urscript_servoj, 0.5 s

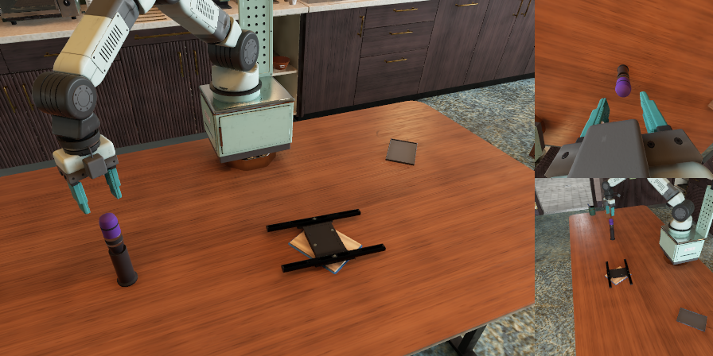R joints 49 46 8 75 -7 60 -65, 418 -442 1013, 0 -1 -100, 42 -91 1, 56. Camera 1099 -329 1505, -76 28 -59, 35 94 -1
servoj([0.8595, 0.8030, 0.1472, 1.3049, -0.1278, 1.0411, -1.1275])
rq_move(102)

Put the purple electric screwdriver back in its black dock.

servoj([0.8595, 0.8012, 0.1476, 1.3023, -0.1270, 1.0466, -1.1277])
